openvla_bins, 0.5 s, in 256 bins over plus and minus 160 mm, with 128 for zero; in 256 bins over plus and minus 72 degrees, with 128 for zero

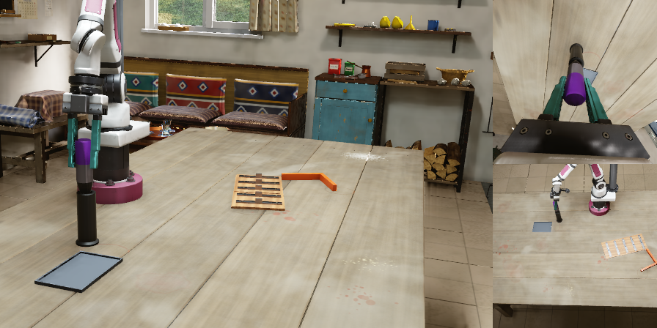R -332 -4 1187, -6 100 4, 100 6 -8, 33. Camera 1242, 4 -97 -25

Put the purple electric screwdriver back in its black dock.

128 131 129 128 128 128 76
